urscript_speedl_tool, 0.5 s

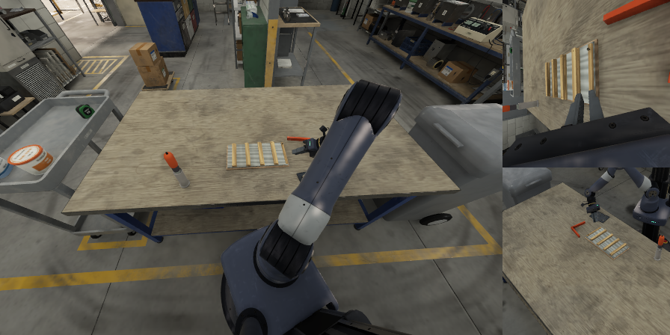R 219 611 560, -67 68 30, 74 60 30, 12. Base. Camera 688, 0 80 60, 100 0 0

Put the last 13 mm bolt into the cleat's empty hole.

speedl(in_tool([-0.052, -0.002, -0.034, 0.01, 0.32, 1.00]), a=5)
rq_move(226)
set_base([0.000, 0.000, 0.000])
